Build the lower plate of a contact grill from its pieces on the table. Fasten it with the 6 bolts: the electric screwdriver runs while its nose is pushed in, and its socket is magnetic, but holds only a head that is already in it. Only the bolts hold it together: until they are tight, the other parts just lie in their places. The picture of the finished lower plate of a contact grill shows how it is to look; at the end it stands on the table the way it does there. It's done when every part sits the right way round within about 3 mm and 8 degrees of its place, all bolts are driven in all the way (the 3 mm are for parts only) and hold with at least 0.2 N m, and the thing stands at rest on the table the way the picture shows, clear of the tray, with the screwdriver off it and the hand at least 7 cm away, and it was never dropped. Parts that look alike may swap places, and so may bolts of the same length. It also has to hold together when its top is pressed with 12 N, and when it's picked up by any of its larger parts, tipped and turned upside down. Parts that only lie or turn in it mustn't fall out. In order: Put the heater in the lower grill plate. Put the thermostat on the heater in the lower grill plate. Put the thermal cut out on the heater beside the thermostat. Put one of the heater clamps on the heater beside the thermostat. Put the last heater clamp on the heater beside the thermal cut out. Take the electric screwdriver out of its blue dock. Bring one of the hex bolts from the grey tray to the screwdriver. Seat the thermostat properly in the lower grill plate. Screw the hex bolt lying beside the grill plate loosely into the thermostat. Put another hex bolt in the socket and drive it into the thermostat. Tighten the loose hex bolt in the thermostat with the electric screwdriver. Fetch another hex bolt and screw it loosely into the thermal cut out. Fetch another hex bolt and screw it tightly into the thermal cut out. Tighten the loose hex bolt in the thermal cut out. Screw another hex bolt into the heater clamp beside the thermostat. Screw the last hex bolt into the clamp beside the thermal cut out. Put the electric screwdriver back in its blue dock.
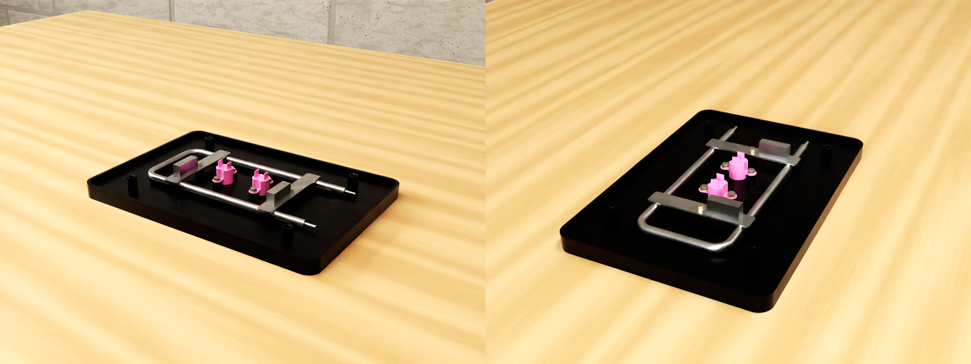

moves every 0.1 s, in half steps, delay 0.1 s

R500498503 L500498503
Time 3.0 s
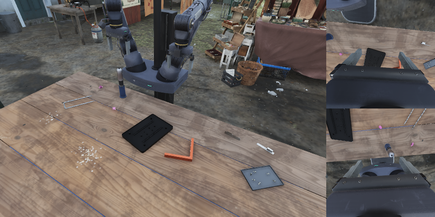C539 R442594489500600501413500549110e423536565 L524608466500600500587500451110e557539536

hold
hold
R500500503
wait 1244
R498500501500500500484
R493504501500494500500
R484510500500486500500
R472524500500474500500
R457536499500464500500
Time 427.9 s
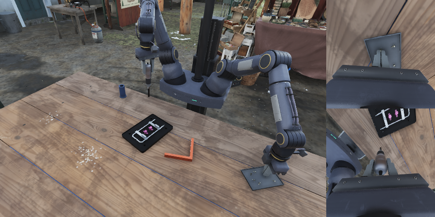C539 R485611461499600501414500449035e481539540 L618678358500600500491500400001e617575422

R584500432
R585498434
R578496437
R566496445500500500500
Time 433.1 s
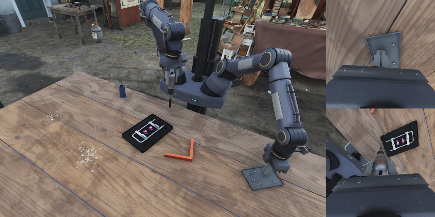C539 R513610438499600501414500449035e484544510 L617674359499600501493501400001e617572423

L431480555517448520500
L416488565521438522500
L406490571526434522500
L398492575532432523500
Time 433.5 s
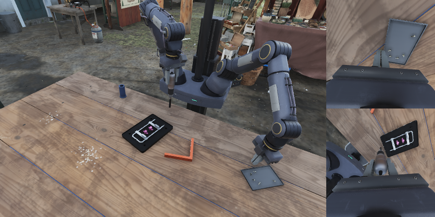C539 R513610438499600501414500449035e484544510 L604670369485599508527512404001e616566427

L398494575535434520500
L401492575538434518500e481488505
L404490575543436517500
L404488575547438515500
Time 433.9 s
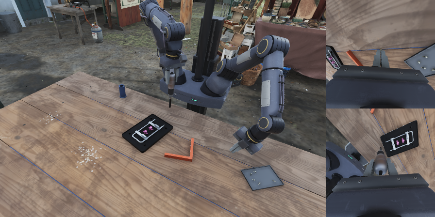C539 R513610438499600501414500449035e484544510 L583669384465592519564539434001e613562430

L405488574550440513500
L402488577553442510500
L405488577555446509500
L408488577556448508500
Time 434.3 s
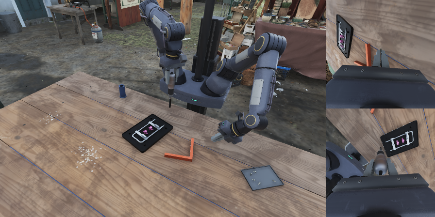C539 R513610438499600501414500449035e484544510 L563667399446579530578560484001e610561430

L411488575559450505500
L410486573564454504500
L405484574565458503500
L409484571565462503500
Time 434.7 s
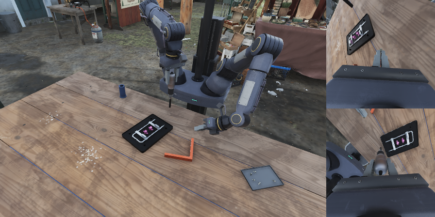C539 R513610438499600501414500449035e484544510 L544665414430561537572558539001e606562429

L411484572567466502500e466526479
L416486568567470502500
L416486562562474500500
L430488551554480499500
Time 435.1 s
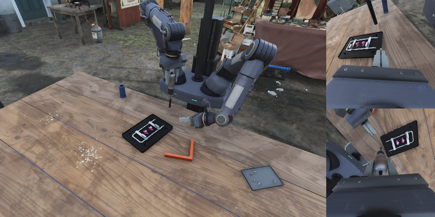C539 R513610438499600501414500449035e484544510 L525662429420541543556529577001e600567425

L448488541543486498500
L471484527528492500500
L486480514513496500500
L495486507
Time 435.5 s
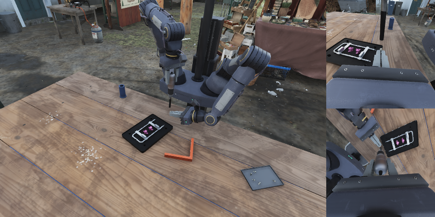C539 R512610438500600501414500449035e484544510 L513659437415528545547501588001e595572421

hold
hold
hold
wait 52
L501494502
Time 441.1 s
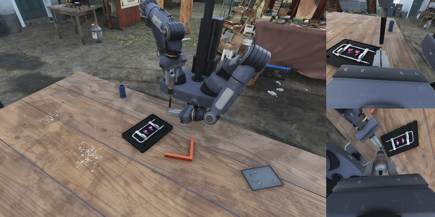C539 R512610438500600501414500449035e484544510 L513658438415527545547500588001e595571422

L500486500
L500480500
L501480502
L501482502
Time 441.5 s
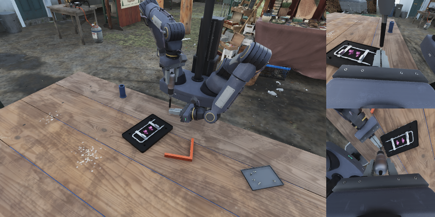C539 R512610438500600501414500449035e484544510 L513655437415527545547500588001e596569423

L501484502
L501490502
L501492502
L500492500
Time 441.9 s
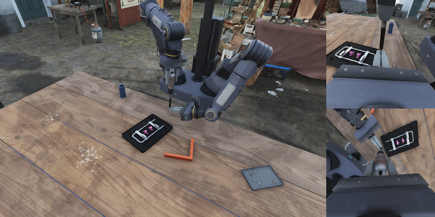C539 R513610438500600501414500449035e484544510 L513653437415527545547500588001e596567425

L498492501
hold
hold
hold
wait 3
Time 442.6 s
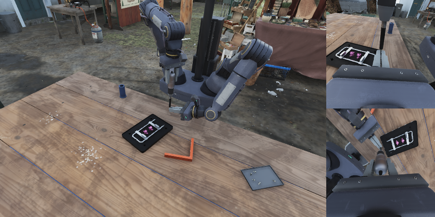C539 R512610438499600501414500449035e484544510 L513652437415527545547500588001e596567425

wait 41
L500500503
L500504503
hold
hold
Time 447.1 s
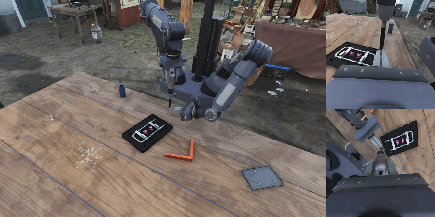C539 R512610438499600501414500449035e484544510 L513653437415527545547500588001e596567425

L500498503
L498496501
L498494501
L501492502
R500500503500506500500
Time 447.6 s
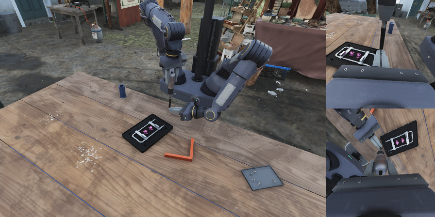C539 R512610438499600501414500449035e484544510 L513653437415527545547500588001e596567425

R498502501500514500500
R498502501500524500500
R498502501500532500500
R498500501500538500500
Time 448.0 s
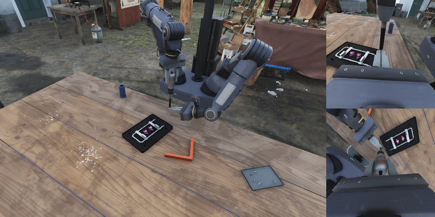C539 R512610437500600501407500463035e485544511 L513653437415527545547500588001e596567425

R498500501500540500500
R500500503498538501500
R500502503498538501500
R500502503498536501500
